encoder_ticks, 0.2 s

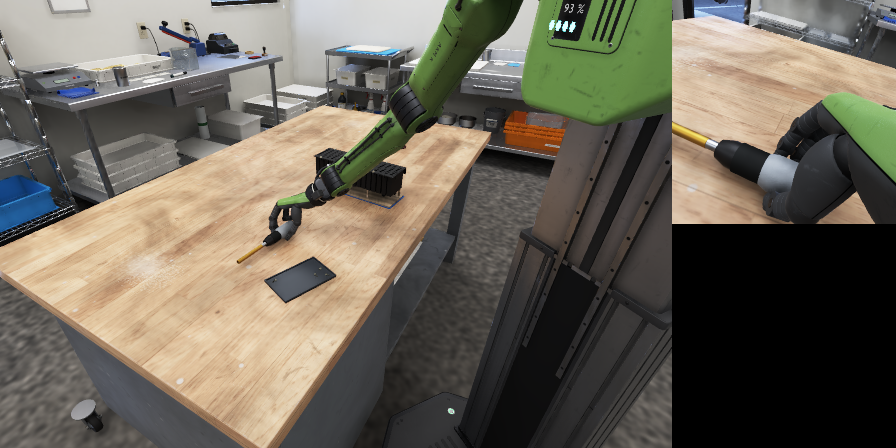R joints -14 40 42 10 84, 300 -587 17, 38 11 -92, 58 -80 14, 24, tips 16 27 124, 24 68 125, 6 64 126, -10 44 55. Torso joints 867. Base. Camera 518 274 606, -34 -77 -54, -91 41 0
1889,2499,2522,2167,3001,24,16,27,124,24,68,125,6,64,126,-10,44,55,867,0,0,2048

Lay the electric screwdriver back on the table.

1901,2494,2503,2177,2994,10,16,29,123,24,67,125,6,64,125,-10,43,55,866,0,0,2048
